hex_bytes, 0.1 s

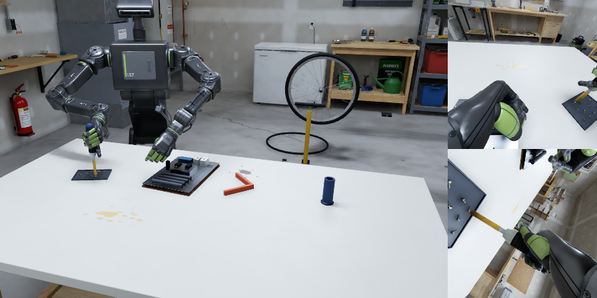R -573 560 1468, -64 29 -71, 76 13 -63, 0, tips 64 97 77, 21 33 77, 6 30 66, -11 32 69, -27 38 71. L -308 619 1486, -62 77 14, 10 -10 99, 0, tips 21 -44 80, 17 -47 124, 6 -44 74, -10 -40 66, -22 -38 60. Base. Camera 1476, 0 36 93, 100 0 0

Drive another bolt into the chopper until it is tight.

811800803800800800FEA800800800800800800800800800800800800800800800800800800800800800FFF800800800800800800800800800800800800800800800800800800
